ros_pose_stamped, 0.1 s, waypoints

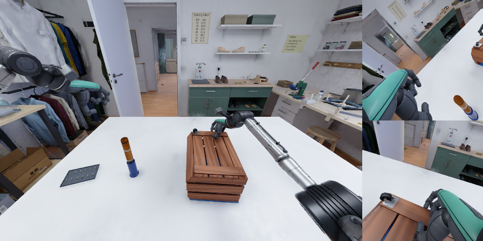R 703 -174 920, 2 41 -91, 100 -5 0, 19, tips 17 22 107, 17 69 108, 6 44 64, -10 41 57, -21 41 52. L 568 306 1138, 17 -5 -98, -95 25 -18, 25, tips 16 -19 107, 16 -75 108, 7 -44 74, -10 -40 66, -21 -39 60. Base. Head 0 23. Camera 146 0 1329, 87 0 -49, 0 -100 0
right_pose: {position: {x: 0.7026, y: -0.1739, z: 0.9202}, orientation: {x: -0.709, y: -0.674, z: -0.150, w: 0.143}}
right_gripper: {position: 0.0194}
right_thumb: {thumb_x: 0.0167, thumb_y: 0.0223, thumb_z: 0.1069}
right_index: {index_x: 0.0169, index_y: 0.0695, index_z: 0.1078}
right_middle: {middle_x: 0.0062, middle_y: 0.0438, middle_z: 0.0640}
right_ring: {ring_x: -0.0100, ring_y: 0.0415, ring_z: 0.0570}
right_little: {little_x: -0.0214, little_y: 0.0412, little_z: 0.0519}
left_pose: {position: {x: 0.5680, y: 0.3063, z: 1.1381}, orientation: {x: -0.609, y: 0.788, z: -0.071, w: 0.054}}
left_gripper: {position: 0.0248}
left_thumb: {thumb_x: 0.0163, thumb_y: -0.0195, thumb_z: 0.1065}
left_index: {index_x: 0.0162, index_y: -0.0746, index_z: 0.1080}
left_middle: {middle_x: 0.0066, middle_y: -0.0439, middle_z: 0.0736}
left_ring: {ring_x: -0.0097, ring_y: -0.0404, ring_z: 0.0657}
left_little: {little_x: -0.0213, little_y: -0.0393, little_z: 0.0596}
base: {forward: 0.0000, left: 0.0000, turn_left: 0.000}
head: {pan: 0.000, tilt: 0.400}

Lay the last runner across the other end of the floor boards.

right_pose: {position: {x: 0.7028, y: -0.1743, z: 0.9238}, orientation: {x: -0.710, y: -0.673, z: -0.149, w: 0.144}}
right_gripper: {position: 0.0049}
right_thumb: {thumb_x: 0.0172, thumb_y: 0.0275, thumb_z: 0.1053}
right_index: {index_x: 0.0175, index_y: 0.0635, index_z: 0.1061}
right_middle: {middle_x: 0.0062, middle_y: 0.0448, middle_z: 0.0629}
right_ring: {ring_x: -0.0101, ring_y: 0.0416, ring_z: 0.0565}
right_little: {little_x: -0.0212, little_y: 0.0415, little_z: 0.0512}
left_pose: {position: {x: 0.5686, y: 0.3068, z: 1.1388}, orientation: {x: -0.610, y: 0.788, z: -0.069, w: 0.053}}
left_gripper: {position: 0.0247}
left_thumb: {thumb_x: 0.0162, thumb_y: -0.0193, thumb_z: 0.1066}
left_index: {index_x: 0.0166, index_y: -0.0737, index_z: 0.1080}
left_middle: {middle_x: 0.0066, middle_y: -0.0440, middle_z: 0.0722}
left_ring: {ring_x: -0.0097, ring_y: -0.0404, ring_z: 0.0658}
left_little: {little_x: -0.0212, little_y: -0.0393, little_z: 0.0597}
base: {forward: 0.0000, left: -0.0001, turn_left: 0.000}
head: {pan: 0.014, tilt: 0.403}
